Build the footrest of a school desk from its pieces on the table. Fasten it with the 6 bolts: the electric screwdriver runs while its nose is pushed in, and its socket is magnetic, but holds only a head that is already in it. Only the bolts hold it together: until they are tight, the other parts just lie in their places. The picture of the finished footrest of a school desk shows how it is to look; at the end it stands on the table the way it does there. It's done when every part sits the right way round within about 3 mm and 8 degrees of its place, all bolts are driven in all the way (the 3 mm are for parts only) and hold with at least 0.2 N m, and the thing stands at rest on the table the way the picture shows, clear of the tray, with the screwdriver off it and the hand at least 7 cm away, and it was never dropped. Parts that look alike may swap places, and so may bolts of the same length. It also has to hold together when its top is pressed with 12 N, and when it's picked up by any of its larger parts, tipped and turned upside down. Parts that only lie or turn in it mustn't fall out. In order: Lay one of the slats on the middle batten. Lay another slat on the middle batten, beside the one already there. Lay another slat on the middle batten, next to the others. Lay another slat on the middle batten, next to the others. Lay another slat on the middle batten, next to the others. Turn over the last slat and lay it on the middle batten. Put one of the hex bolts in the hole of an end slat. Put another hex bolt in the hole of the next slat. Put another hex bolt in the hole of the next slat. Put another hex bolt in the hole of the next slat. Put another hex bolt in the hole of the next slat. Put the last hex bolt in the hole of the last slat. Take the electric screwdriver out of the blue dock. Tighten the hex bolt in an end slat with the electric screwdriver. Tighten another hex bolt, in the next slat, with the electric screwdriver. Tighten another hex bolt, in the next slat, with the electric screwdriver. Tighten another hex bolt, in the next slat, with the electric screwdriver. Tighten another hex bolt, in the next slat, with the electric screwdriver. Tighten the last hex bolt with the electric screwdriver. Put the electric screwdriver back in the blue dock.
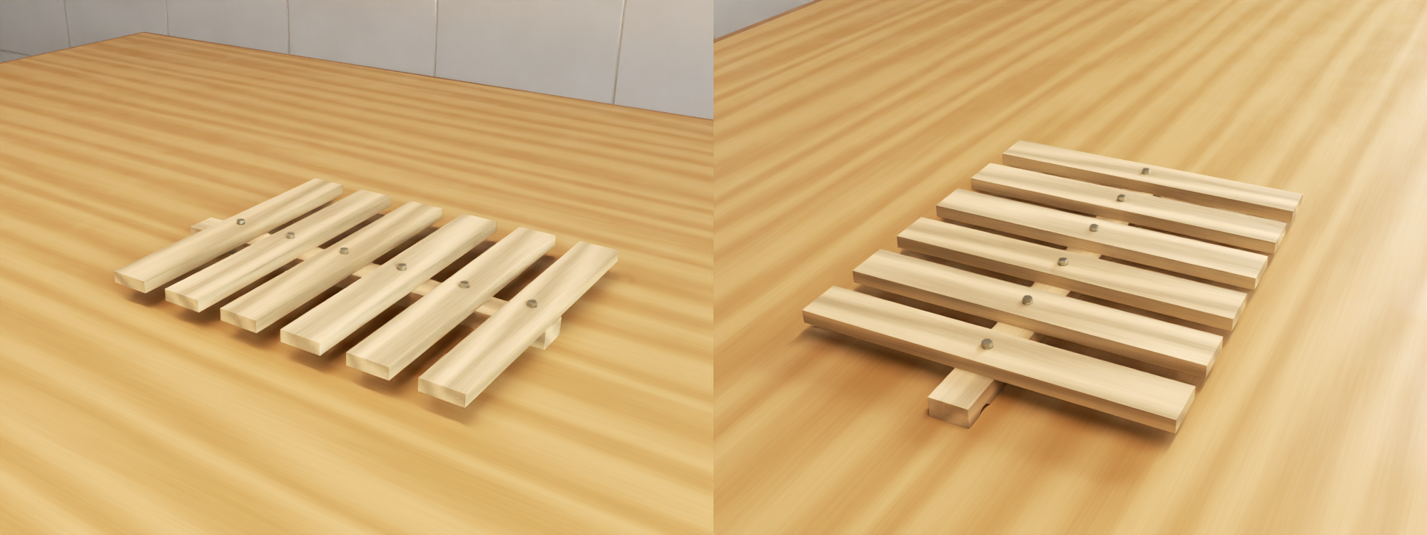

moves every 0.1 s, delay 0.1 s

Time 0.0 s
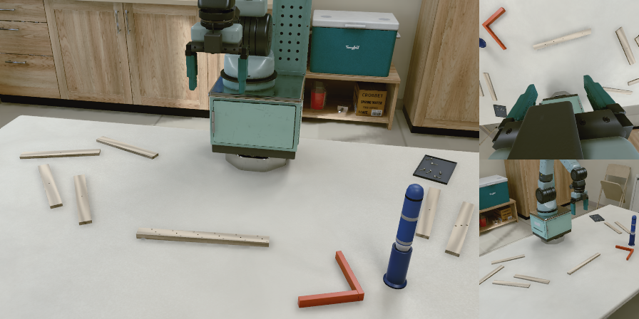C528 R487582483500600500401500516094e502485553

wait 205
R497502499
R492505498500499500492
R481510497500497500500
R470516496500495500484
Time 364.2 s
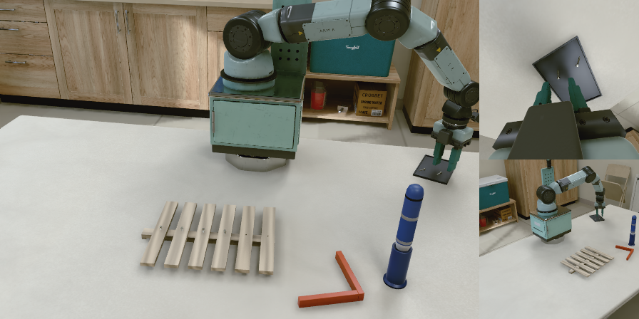C528 R650663549500600500439500579036e588552538

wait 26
R500500500500501500478
R500502500500502500500
R500504500500503500500
R499507500500505500500
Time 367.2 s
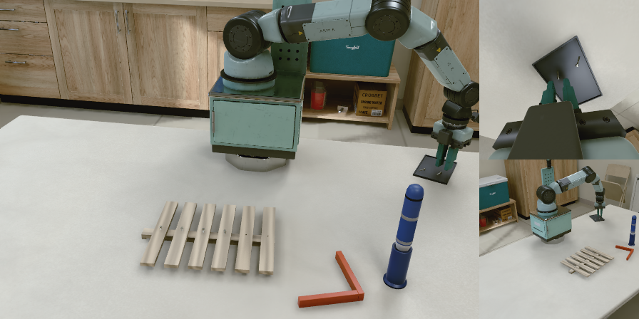C528 R650664549500600500440500580014e588553538

R499508500500506500500
R500508499
R501508499500502500500
R501506499e502504504
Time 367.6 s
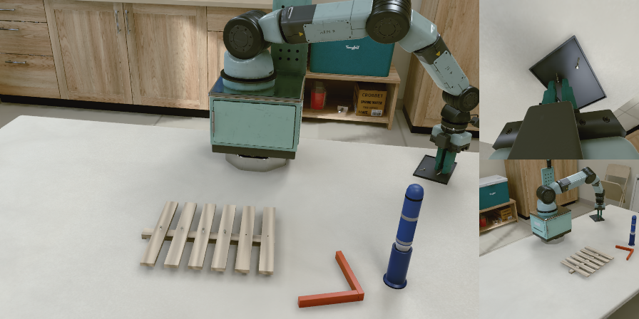C528 R650667548500600500445500584014e589554539

R500504500
R500502500
hold
R500500501500500500486
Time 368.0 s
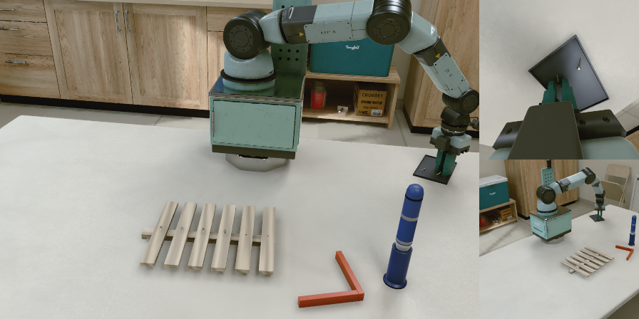C528 R650669548500600500446500584014e590556540

hold
hold
hold
hold
hold
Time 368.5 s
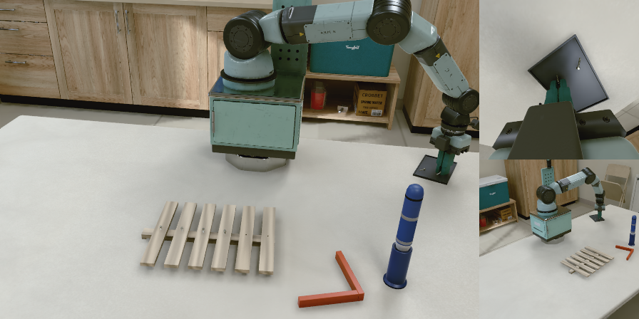C528 R650669549500600500446500584006e590555540

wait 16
R499497499
R498493498
R493487495502501498500e494481496
R486483491504502495500e489469494
R475482484506504491500e481458488
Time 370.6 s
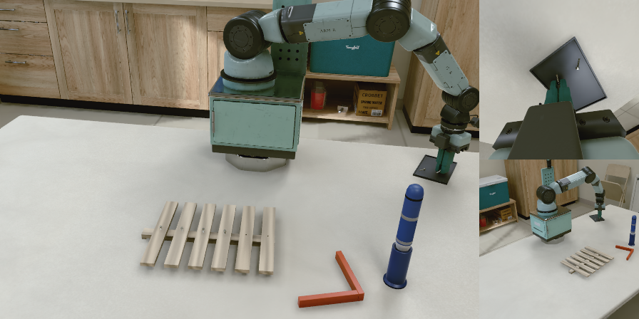C528 R649666548501600501446500584006e589552539

R466484479507505488500
R459487474508506486500
R458489474509506485500
R457490474509506485500
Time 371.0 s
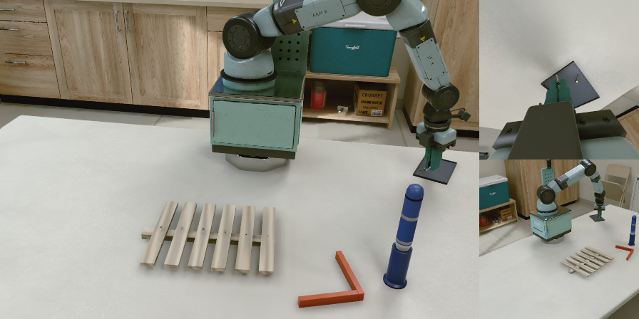C528 R634659539520598510453500588006e574533526

R456490473508506485500
R455491473508506484500
R454492473508506484500
R454493473507506483500
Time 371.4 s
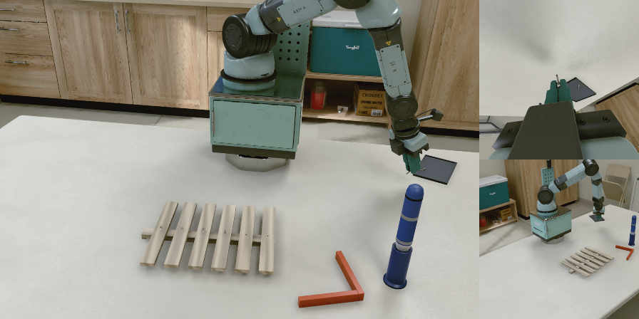C528 R618655529539590517460500592006e558530511

R455493474507507483500
R454494473506508483500
R455495474506509484500e406532467
R458497476505510484500
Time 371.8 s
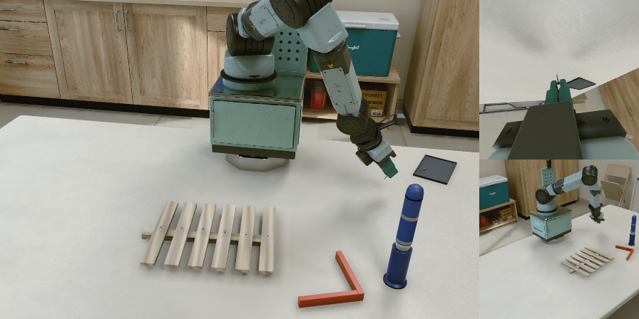C528 R599652518561577519469500595006e524537491

R459497476504512484500
R460497476503513485500
R460497476502513486500e411539512
R460497477502514485500
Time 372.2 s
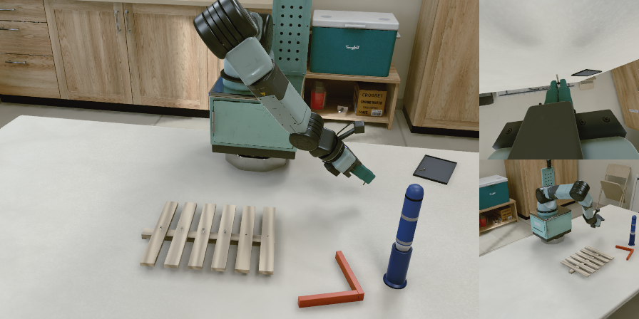C528 R583651508579561512485500599006e487552486

R460497478501514485500e413547533
R460498477500515486500
R458499475499515489500
R454500473499516492500
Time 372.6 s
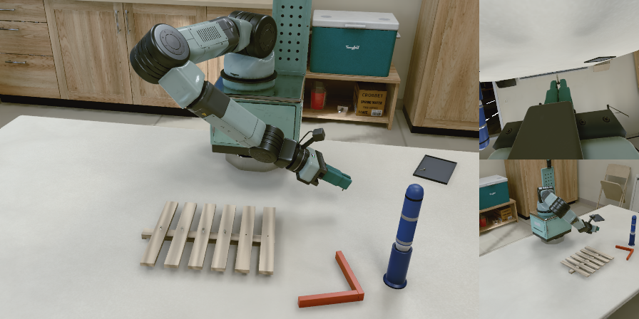C528 R566649499590543496504500600006e453570498

R450500472499517495500
R448500470500518497500
R448501470500519498500
R448502468500519499500
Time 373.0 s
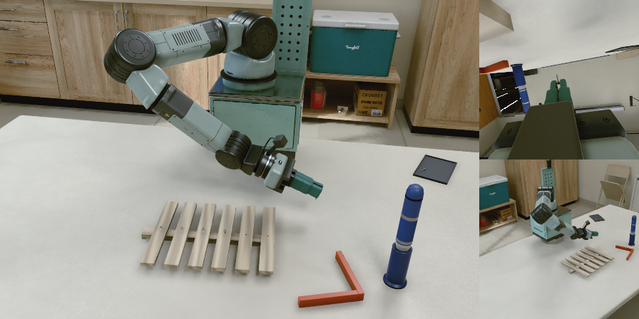C528 R547649488590535474528500596006e435574515

R449503468500519500500
R450504468500519500500
R450504468500519500500
R453506471500517500500
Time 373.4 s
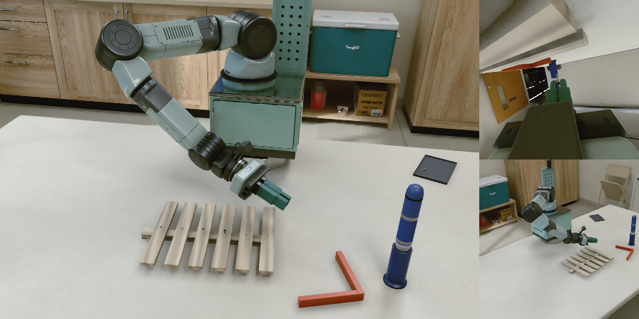C528 R523650474578534448555499583006e425572529

R458508474499516501500
R468511481500512500500
R480512488500507500500
R489511494500504500500
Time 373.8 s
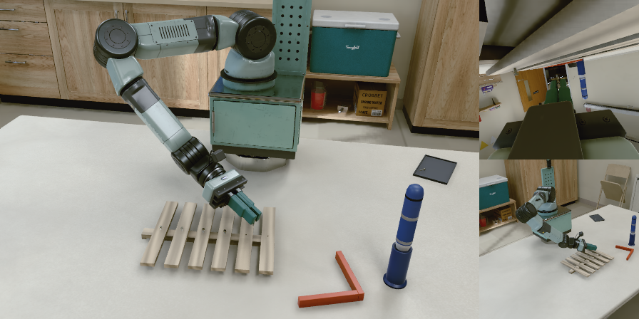C528 R508653465568534435569500572006e423573534

R497508498
hold
hold
hold
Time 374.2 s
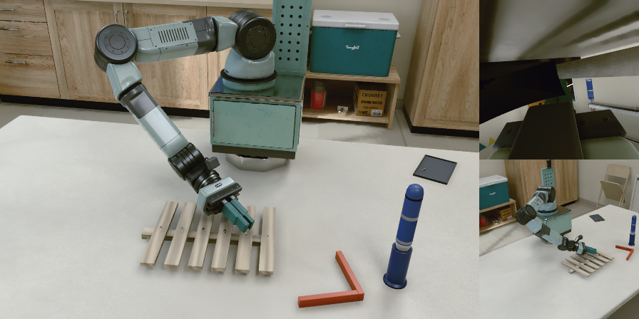C528 R506657463565534432572500569006e422576534

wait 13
R500501500
R500502501
R500503501
R500503501
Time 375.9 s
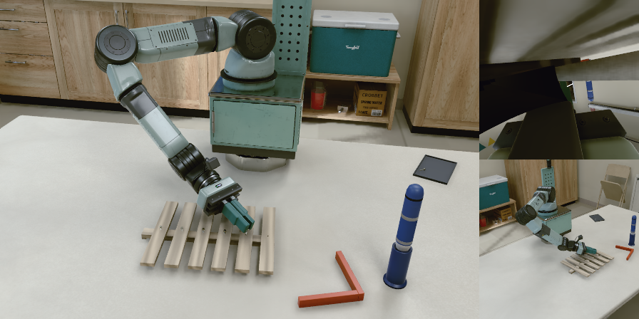C528 R506657464565534432572500569006e422577534

R500503500
R501503501
R501503501
hold
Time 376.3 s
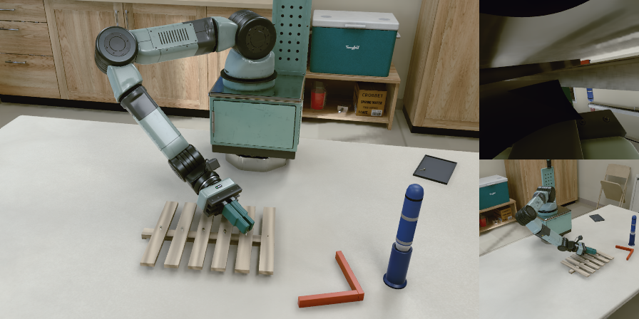C528 R506658464565534432572500569006e422577534

hold
hold
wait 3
R500500499500500500521
hold
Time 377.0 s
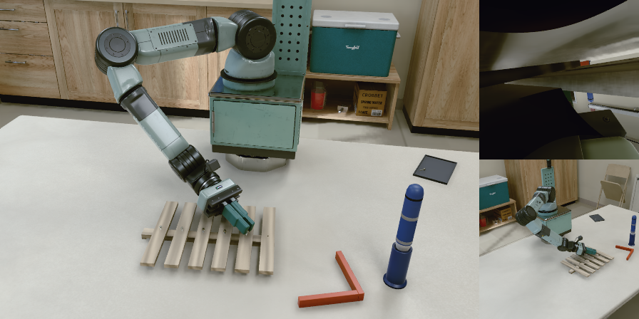C528 R506659464565534432572500569006e423578534

hold
R501500500
hold
hold
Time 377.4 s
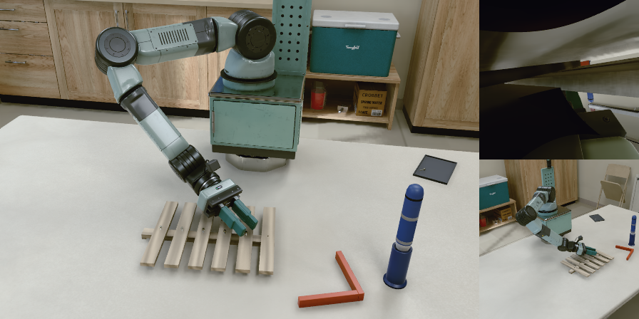C528 R506658464565534432572500569027e423578534

hold
hold
hold
hold
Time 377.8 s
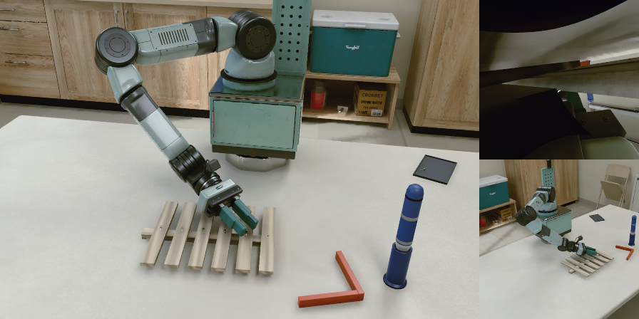C528 R506659464565534432572500569027e423578534

hold
hold
hold
hold
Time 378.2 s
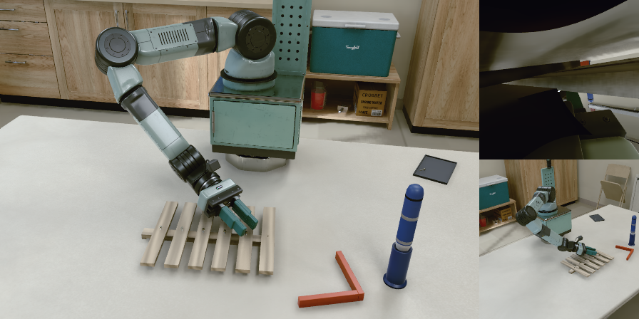C528 R506659464565534432572500569027e423578534

hold
hold
hold
hold
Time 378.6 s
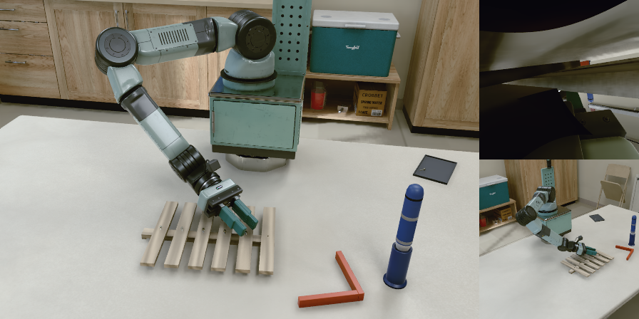C528 R506659464565534432572500569027e423578534

hold
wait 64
R500497500
R501493501500499500500
R508489502501498501500
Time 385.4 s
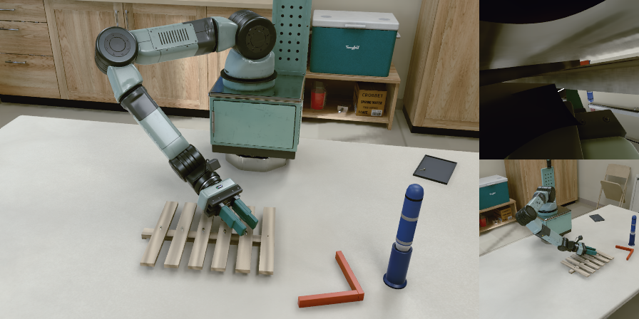C528 R506658464565534432572500569027e423577534

R518487504503496503504
R532488508505494505500
R542491513506492507500
R549495516507491508500e537467450
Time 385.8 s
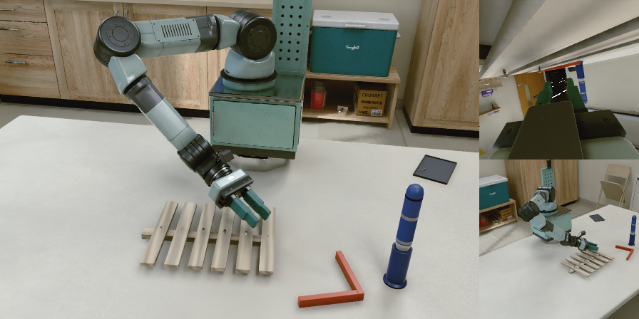C528 R517653467568542440566500575031e428568525

R552497517507490509500
R552498518507490509500
R552498519506489510500e561466452
R551499519506489510500
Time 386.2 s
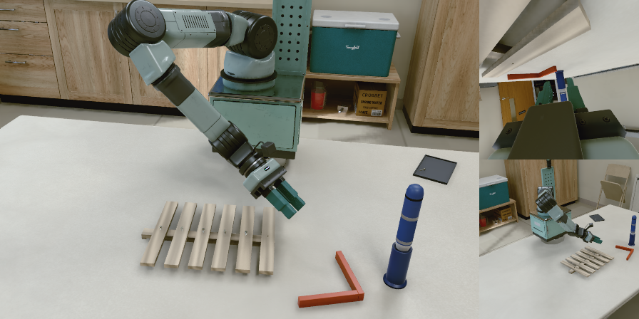C528 R536652473569555453557500583031e442557509

R550500520506489510504
R548501523506490511500
R549499526505490511500e579469478
R548499527505490511500
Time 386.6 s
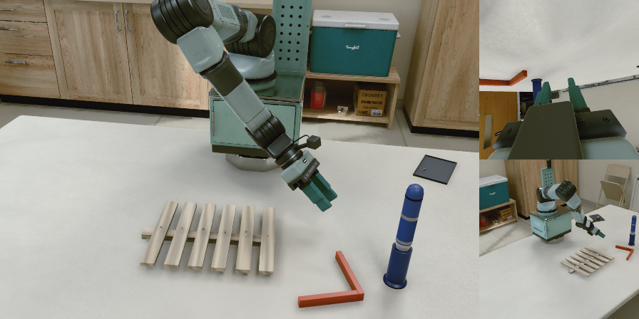C528 R556652482566568468543500590035e470545494

R548500526505490511500
R548501527504489511500
R545502528503489511500
R544502530503489511500
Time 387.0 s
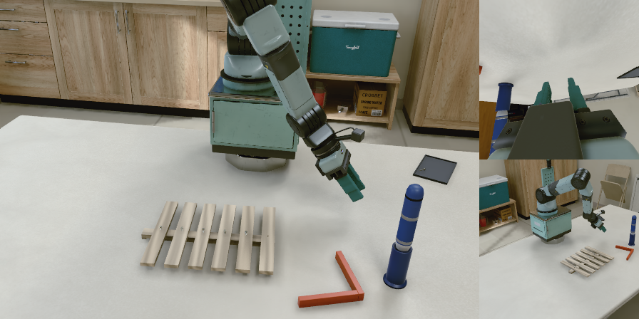C528 R576652493559579482530500595035e501535490

R544501531503490512500
R543501532502490512500e575480532
R543502533502490512500
R540503531501490511500
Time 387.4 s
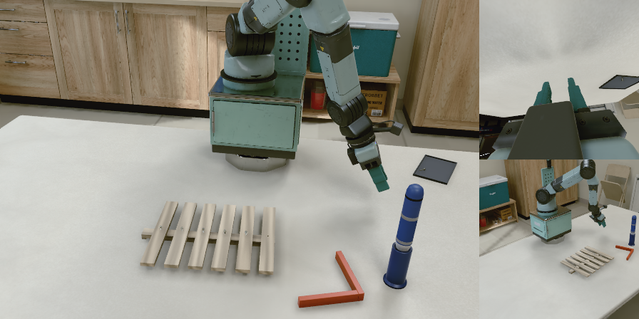C528 R594653506547588493515500599035e532527499

R540503533501490511500
R539504535501490512500
R538505536500490512500
R537506537499490511500
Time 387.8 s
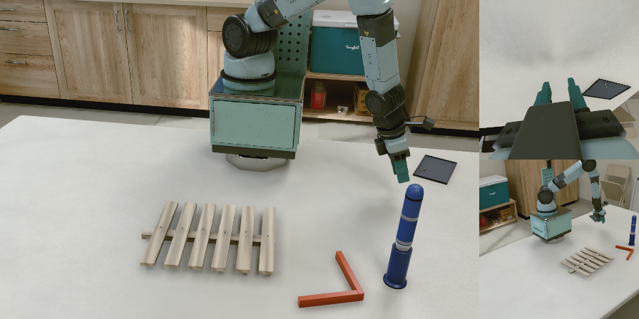C528 R612655521530595500500500600035e564523523

R536506538499490511500
R535507540499490511500e541512562
R534507539499490511500
R534508539498490511500
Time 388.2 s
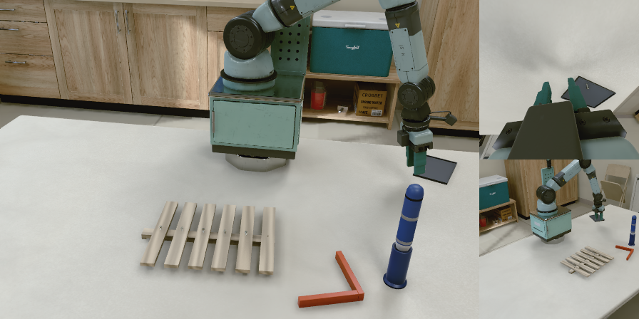C528 R627658537515599503485499599035e581528548

R531508537497491510500
R527510534498492509500
R521511526498494507500
R514510517499496504500
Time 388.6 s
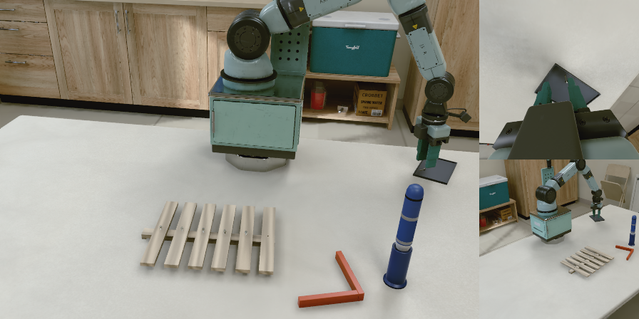C528 R637661549502600501475499597035e588535563

R507508510499497502500
hold
R501502501500500500500
hold
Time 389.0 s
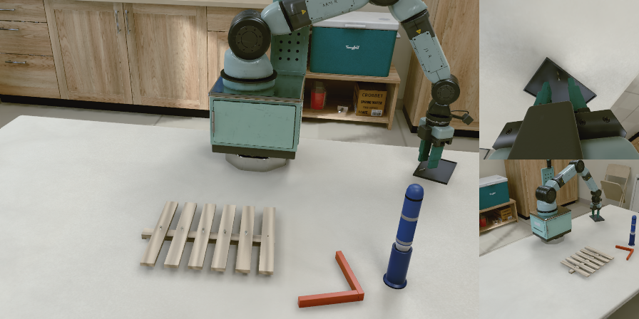C528 R640663553499600500472500596035e591541568

hold
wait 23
R500501500500500500479
R500503500
R500505500
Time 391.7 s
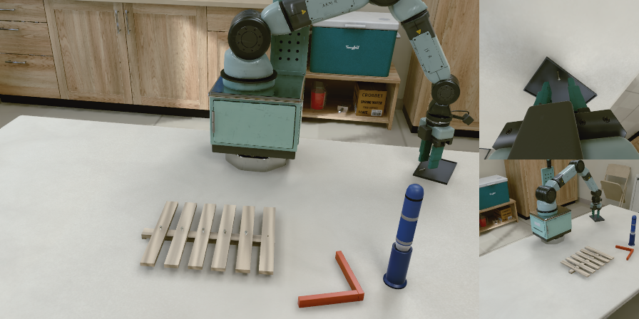C528 R640664553500600500472500596035e591541568

R501507500
R501508501500501500500
R501508501
R500507501
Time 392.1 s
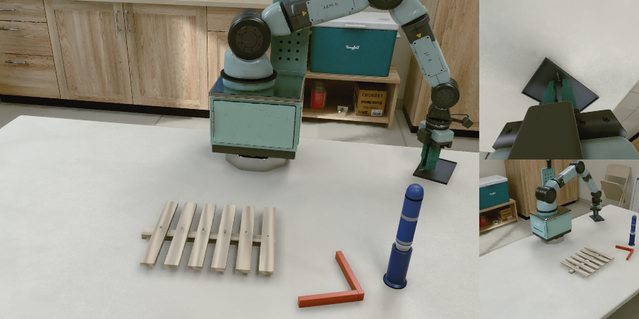C528 R640667553500600500473500596014e592543568

R500505500
R500504500
hold
hold
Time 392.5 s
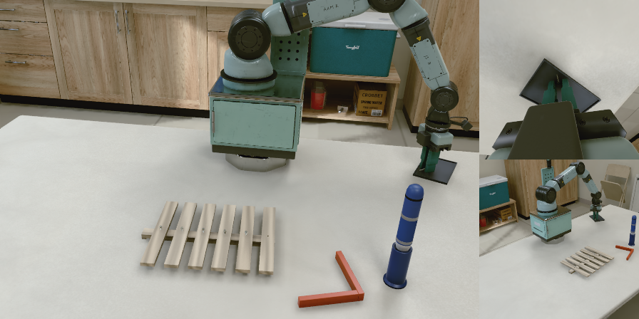C528 R640669553500600500473500596014e593545568

R500500500500500500486
hold
R499500500
hold
hold
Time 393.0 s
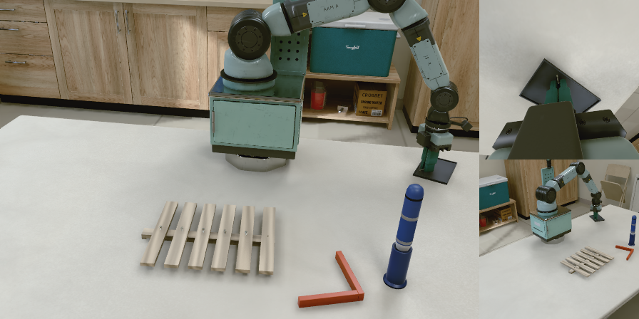C528 R640669553500600500473500596006e593545568

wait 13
R500498500
R500494499
R498489493500500498500
R494484485501500497500
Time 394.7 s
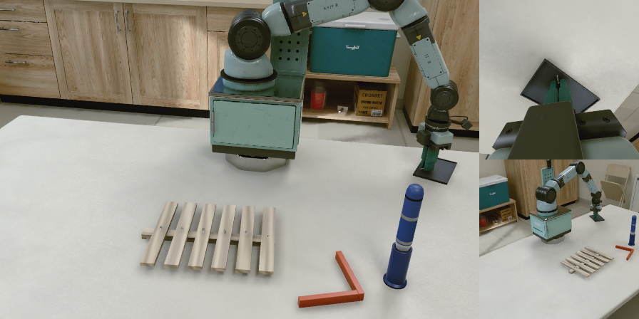C528 R640667553500600500473500596006e593544568

R490483472502500494500
R486485459503499492500
R482488452503499491500
R480489450503499490500
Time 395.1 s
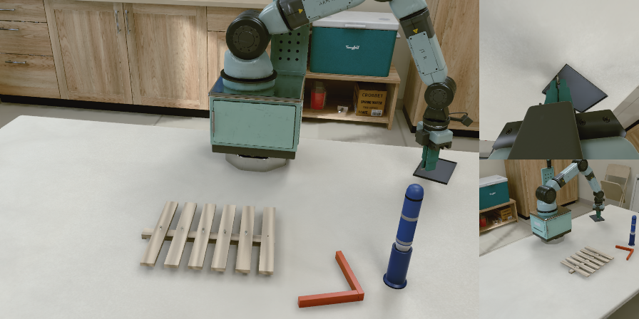C528 R635661540509600503472500596006e588536557

R477491451503499489500
R475492451504499488500
R473493454504499488500
R471493456504499489500
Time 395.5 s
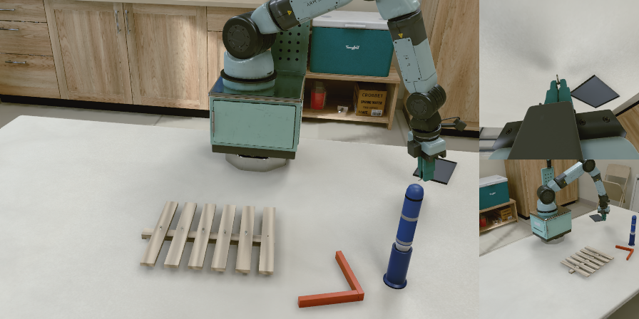C528 R626657520524597507471500596006e575530531

R468494457504499489500
R466495458504499488500
R465495458504500488500
R464495460505500488500
